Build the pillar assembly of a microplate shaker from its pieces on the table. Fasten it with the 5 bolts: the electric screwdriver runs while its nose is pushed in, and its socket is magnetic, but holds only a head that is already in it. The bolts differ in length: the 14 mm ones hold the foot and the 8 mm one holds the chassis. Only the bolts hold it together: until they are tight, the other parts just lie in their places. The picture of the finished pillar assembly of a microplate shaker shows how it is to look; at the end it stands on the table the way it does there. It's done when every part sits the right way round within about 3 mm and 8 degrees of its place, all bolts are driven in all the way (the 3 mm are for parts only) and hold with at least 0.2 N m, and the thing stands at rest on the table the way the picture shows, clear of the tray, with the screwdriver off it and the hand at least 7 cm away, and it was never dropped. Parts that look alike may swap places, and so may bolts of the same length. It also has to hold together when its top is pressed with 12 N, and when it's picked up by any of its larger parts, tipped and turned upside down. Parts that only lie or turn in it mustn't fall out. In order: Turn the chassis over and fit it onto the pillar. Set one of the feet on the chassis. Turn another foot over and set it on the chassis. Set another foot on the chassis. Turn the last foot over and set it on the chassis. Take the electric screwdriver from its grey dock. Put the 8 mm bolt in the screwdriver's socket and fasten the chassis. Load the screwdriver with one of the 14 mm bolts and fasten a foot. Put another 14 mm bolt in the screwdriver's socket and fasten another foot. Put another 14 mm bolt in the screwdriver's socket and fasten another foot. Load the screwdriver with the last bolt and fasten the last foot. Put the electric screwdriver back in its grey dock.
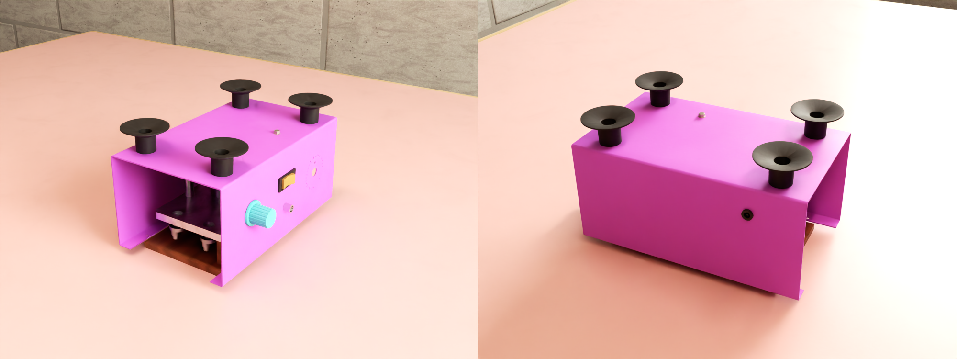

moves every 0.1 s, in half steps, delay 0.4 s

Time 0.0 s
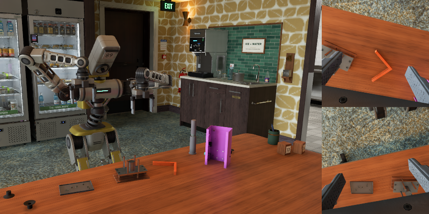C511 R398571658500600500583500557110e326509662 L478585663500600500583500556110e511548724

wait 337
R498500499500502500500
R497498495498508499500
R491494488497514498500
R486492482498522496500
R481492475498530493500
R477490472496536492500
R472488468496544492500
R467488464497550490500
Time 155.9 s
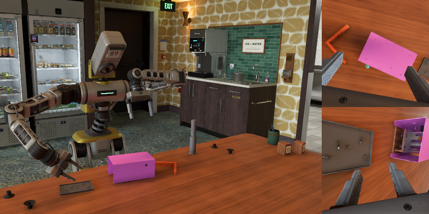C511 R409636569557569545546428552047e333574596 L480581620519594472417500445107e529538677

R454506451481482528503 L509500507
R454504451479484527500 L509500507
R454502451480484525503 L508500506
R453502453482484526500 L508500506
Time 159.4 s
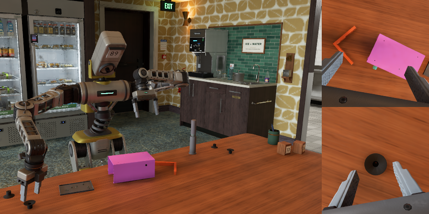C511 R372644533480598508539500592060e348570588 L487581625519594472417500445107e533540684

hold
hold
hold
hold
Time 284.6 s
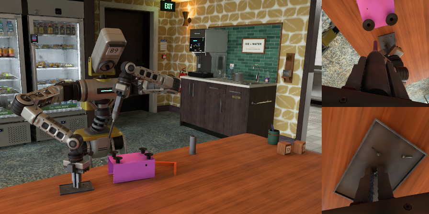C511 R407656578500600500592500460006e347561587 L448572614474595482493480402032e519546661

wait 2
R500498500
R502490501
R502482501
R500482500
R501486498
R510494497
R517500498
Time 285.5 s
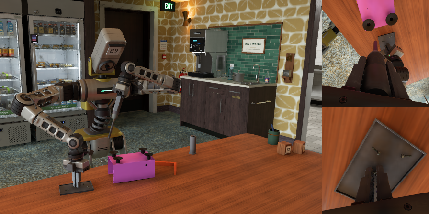C511 R407655578500600500592500460006e347561588 L448572614474595482493480402032e519546661

R511510499
R503516500
R498518499
R500514500
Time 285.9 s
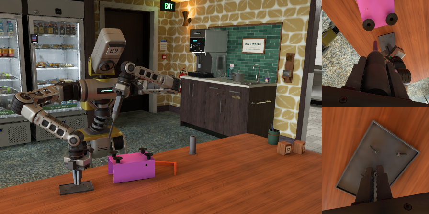C511 R408652578500600500592500460006e346560588 L448572614474595482493480402032e519546661

R500508500
R500502500500500500504
hold
hold
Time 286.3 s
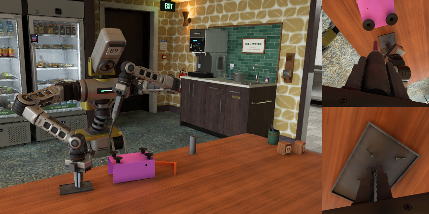C511 R409655577500600500592500460006e349561587 L448572614474595482493480402032e519546661

hold
hold
hold
hold
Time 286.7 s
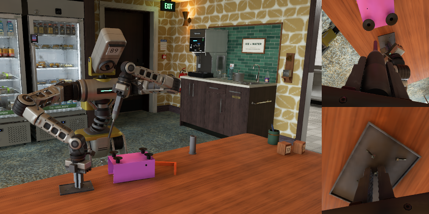C511 R409656578500600500592500460010e349562587 L448572614474595482493480402032e519546661

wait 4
R498500493
R494500485
R494502485
R496504489
R498502493
hold
hold
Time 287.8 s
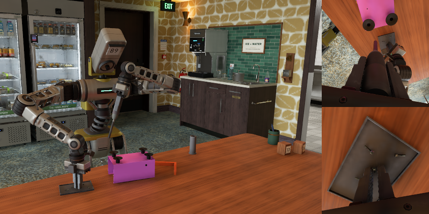C511 R408656575500600500592500460010e349562587 L448572614474595482493480402032e519546661

R498502499500500500490
hold
hold
hold
hold
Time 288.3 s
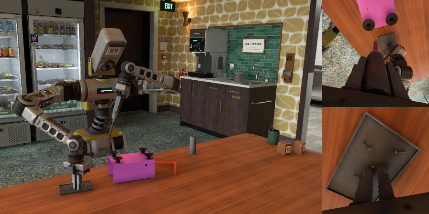C511 R408656574500600500592500460010e349562587 L448572615474595482493480402032e519546661

hold
hold
hold
hold
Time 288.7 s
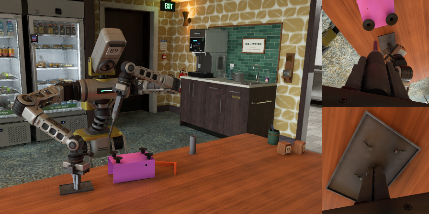C511 R408656574500600500592500460001e348562587 L448572615474595482493480402032e519546661

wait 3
R500500500
R502482501
R503456502
R513440513510502497500
R525440527523504493500
R530450536531506489500
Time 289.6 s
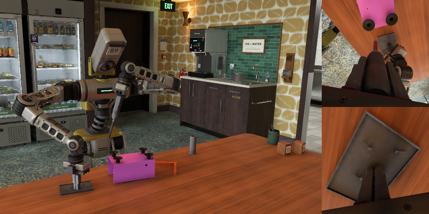C511 R408656574500600500592500460002e348562587 L448572614474595482493480402032e519546661

R532460540534506489500
R532468540534506489500
R533470539533506487500
R533470536533506487500
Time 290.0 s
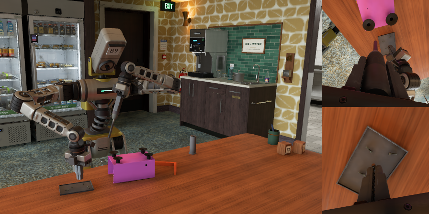C511 R412644578504599511591501458002e346558588 L448572614474595482493480402032e519546661

R532468537534504489500
R533468539534506489500
R534466537533506487500e511506496
R534466537533506487500
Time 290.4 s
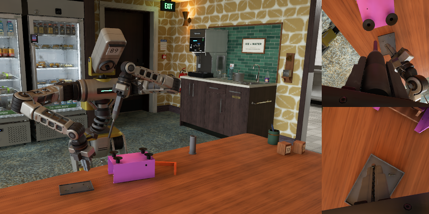C511 R419637587514593534589504455002e346559587 L448572614474595482493480402032e519546661

R534464534533506487500
R534464534533506487500 L500498500
R534466534533506487500
R533468533531504489500
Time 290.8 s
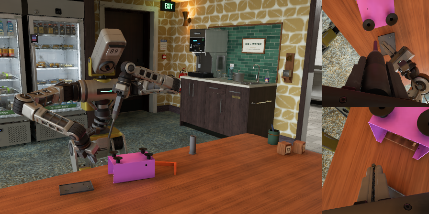C511 R426630595523580555588507453002e348561587 L448573615474595482493480402032e519546661

R528472529529504489500
R521478522522504492500
R513484515515502494500
R508492509510502497500
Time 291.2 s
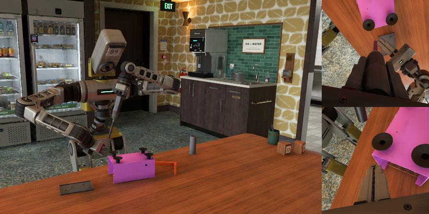C511 R433622602532562571586511451002e351564586 L448572615474595482493480402032e519546661

hold
R500500500500500500500
hold
hold
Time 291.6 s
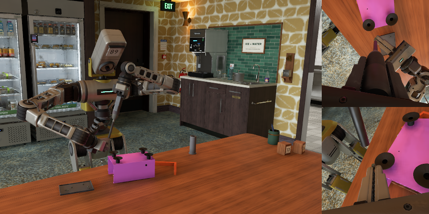C511 R437618606537549579586513451002e352567586 L448573615474595482493480402032e519546661

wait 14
L500504500
L500512497
L498520496
L498522496
L498522496
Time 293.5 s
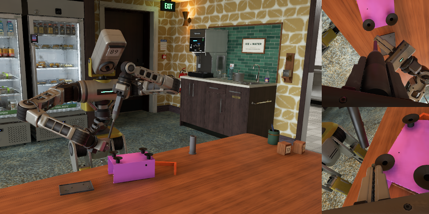C511 R438618606537549579586514451002e352568586 L448573615474595482493480402032e519546661

L497520498
L496514499
R500498500 L497508498
L498508499
